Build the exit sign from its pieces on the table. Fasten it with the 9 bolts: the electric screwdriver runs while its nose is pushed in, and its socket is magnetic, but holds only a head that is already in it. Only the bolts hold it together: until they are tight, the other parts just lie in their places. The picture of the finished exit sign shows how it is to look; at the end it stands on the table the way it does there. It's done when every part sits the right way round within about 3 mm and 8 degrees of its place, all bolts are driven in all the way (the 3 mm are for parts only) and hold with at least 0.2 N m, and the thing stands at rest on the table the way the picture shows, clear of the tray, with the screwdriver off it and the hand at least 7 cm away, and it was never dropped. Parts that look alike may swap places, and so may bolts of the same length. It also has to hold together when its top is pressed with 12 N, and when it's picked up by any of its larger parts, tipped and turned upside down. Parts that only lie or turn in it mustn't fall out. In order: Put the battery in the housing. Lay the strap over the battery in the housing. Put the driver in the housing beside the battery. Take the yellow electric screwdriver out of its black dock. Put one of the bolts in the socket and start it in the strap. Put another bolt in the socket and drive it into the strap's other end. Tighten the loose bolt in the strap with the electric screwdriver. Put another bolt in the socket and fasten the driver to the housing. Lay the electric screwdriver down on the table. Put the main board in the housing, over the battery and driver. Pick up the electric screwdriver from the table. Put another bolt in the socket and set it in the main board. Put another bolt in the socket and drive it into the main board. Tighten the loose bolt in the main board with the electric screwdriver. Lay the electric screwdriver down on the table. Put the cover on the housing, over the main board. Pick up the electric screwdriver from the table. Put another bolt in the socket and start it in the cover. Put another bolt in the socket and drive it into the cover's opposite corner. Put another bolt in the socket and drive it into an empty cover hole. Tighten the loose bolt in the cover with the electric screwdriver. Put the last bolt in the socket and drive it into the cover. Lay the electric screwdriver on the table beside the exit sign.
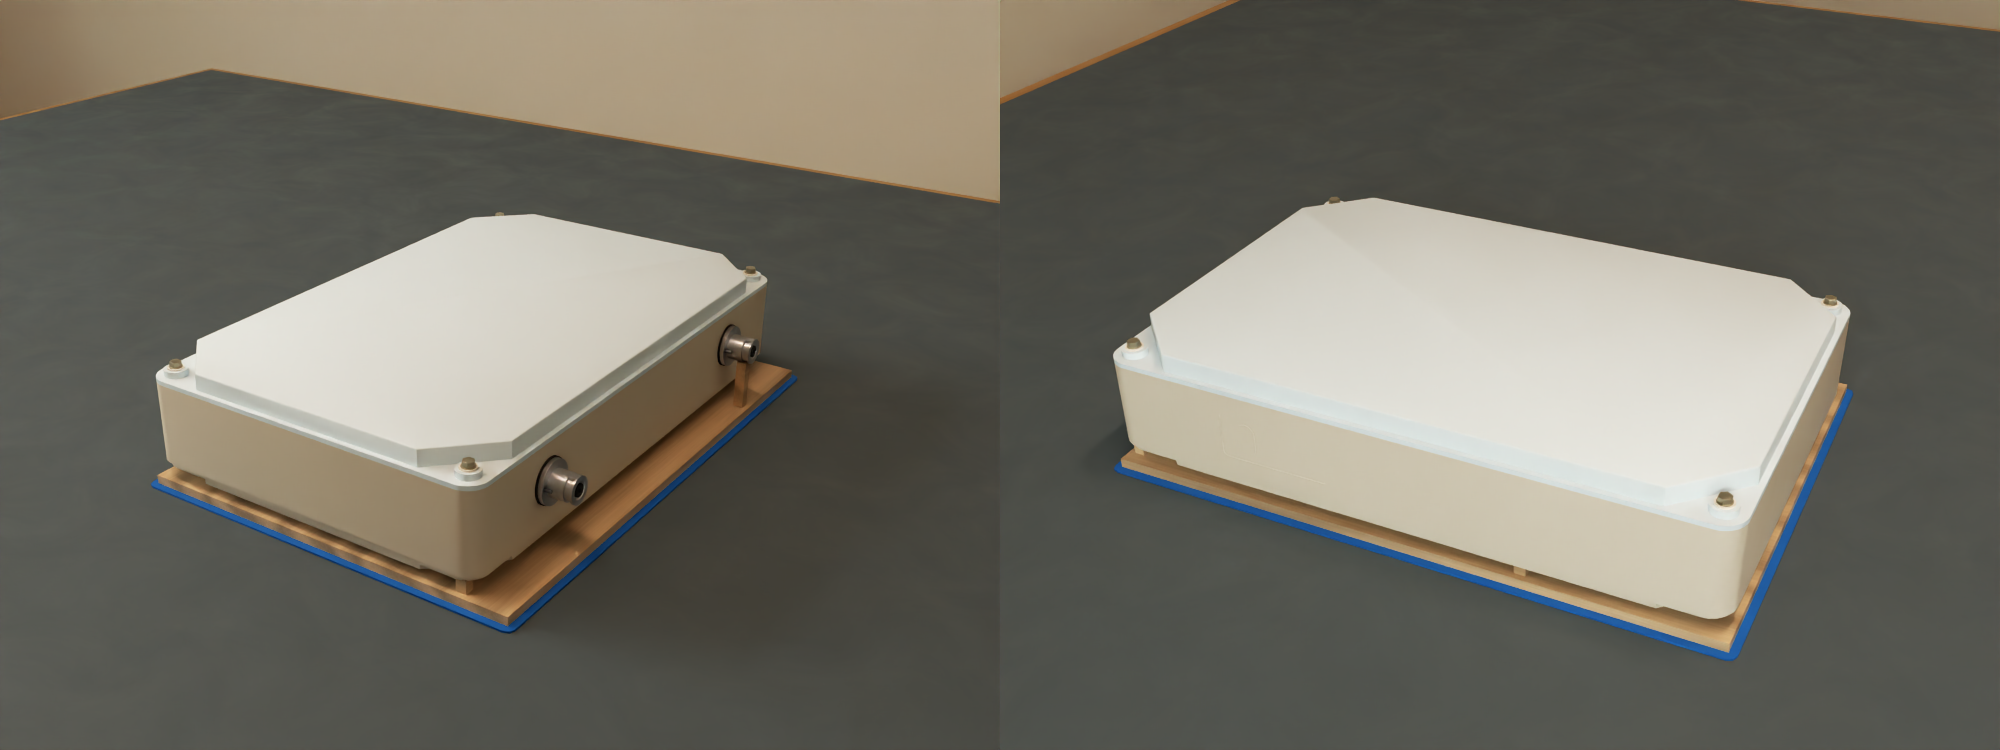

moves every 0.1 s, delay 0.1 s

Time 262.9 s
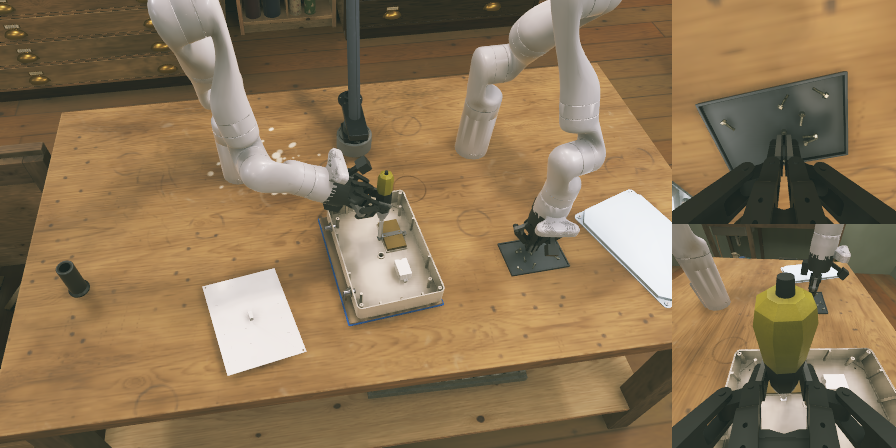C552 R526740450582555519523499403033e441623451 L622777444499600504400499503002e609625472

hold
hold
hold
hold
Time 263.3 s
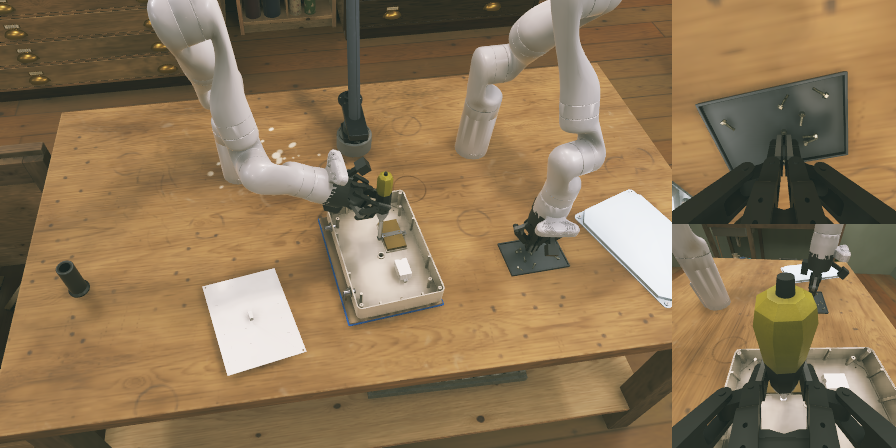C552 R526740450582554519523499403033e440623450 L622777444499600504400499503002e609625472

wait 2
R500501500
R499503500
R500504500
R500504500
R500503500
R500503500
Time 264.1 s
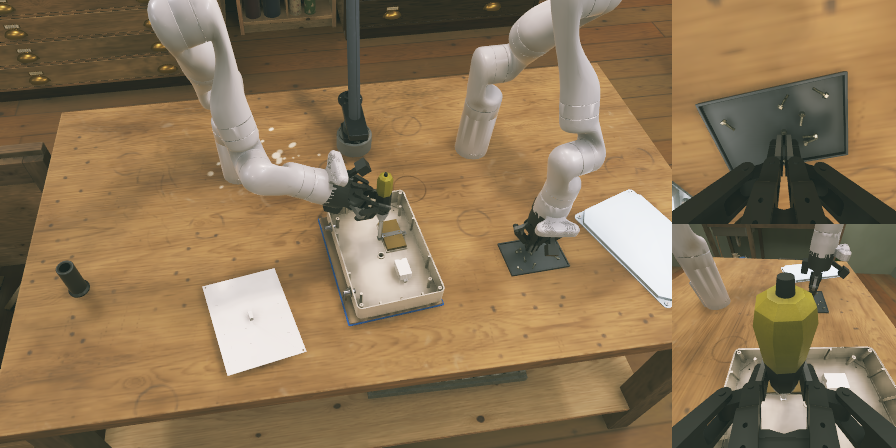C552 R526741450582555519523499403033e441623449 L622777444499600504400499503002e609625472

R500503500
hold
hold
hold
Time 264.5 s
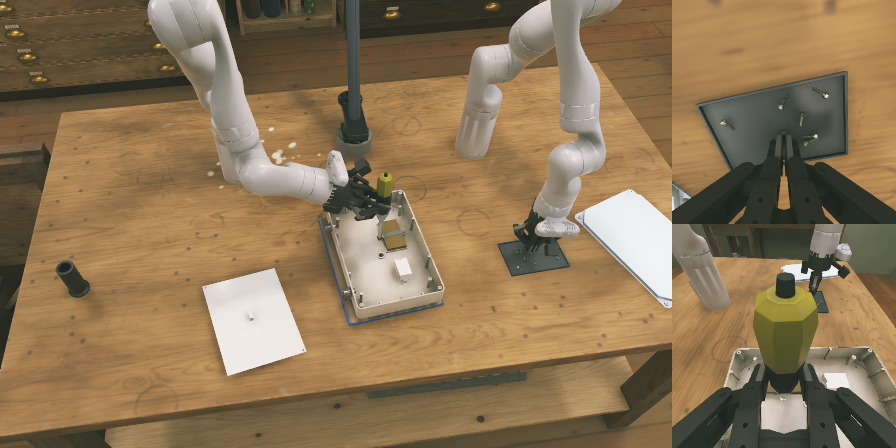C552 R526741450582555519523499403033e441624449 L622777444499600504400499503002e609625472

hold
hold
hold
hold
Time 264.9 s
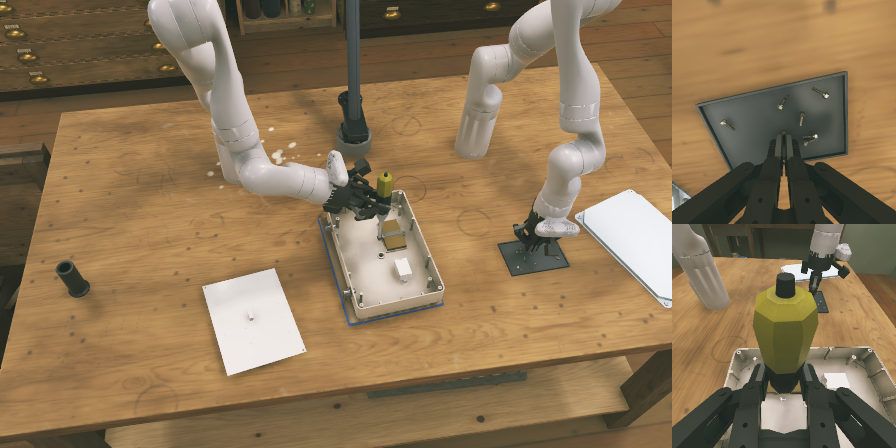C552 R526741450582554519523499403033e441624449 L622777444499600504400499503002e609625472

hold
hold
hold
hold
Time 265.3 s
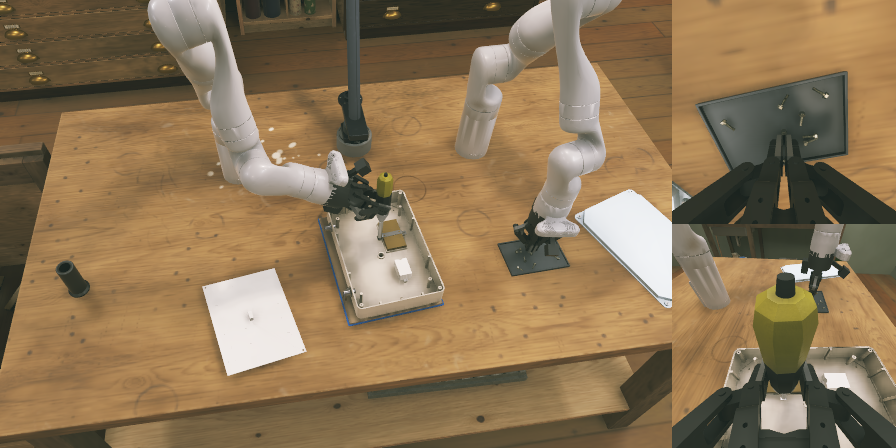C552 R526741450582554519523499403033e441624449 L622777444499600504400499503002e609625472

hold
hold
R500501500
R500499500
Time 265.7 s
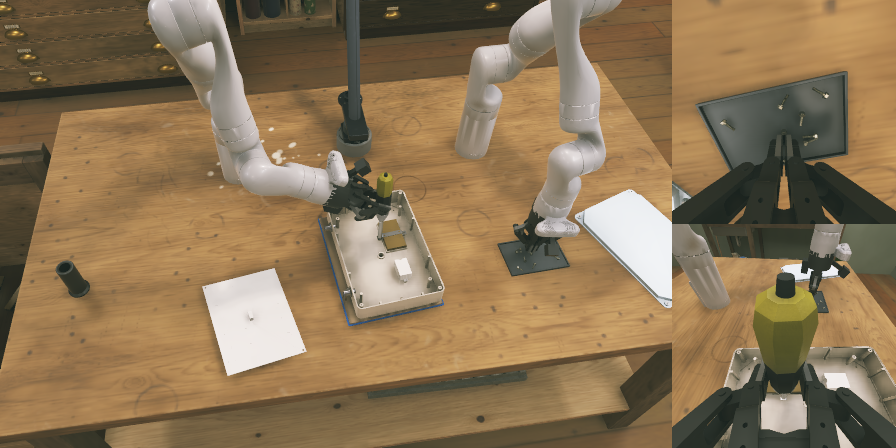C552 R526741450582554519523499403033e441624449 L622777444499600504400499503002e609625472

R500498500
hold
hold
hold
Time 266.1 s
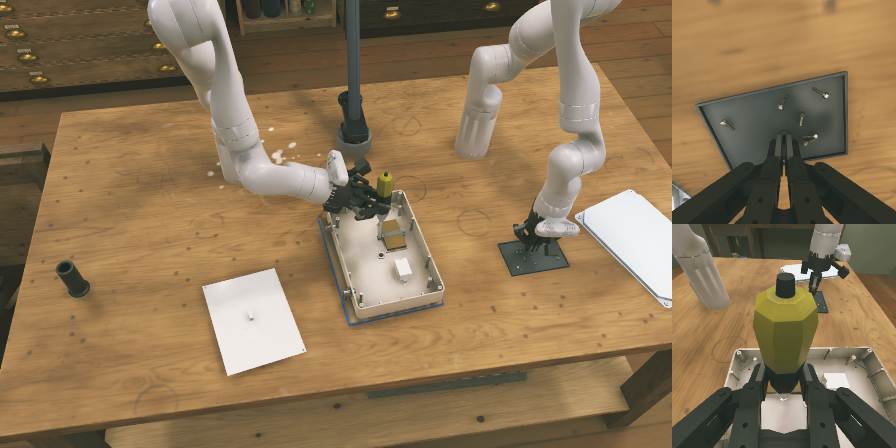C552 R526740450582555519523499403033e441623450 L622777444499600504400499503002e609625472

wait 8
R500498500 L499497500500501500500
R500495500 L497489499500503502500
R500486499 L494483498499506505500
R500470498 L490485498497510508500
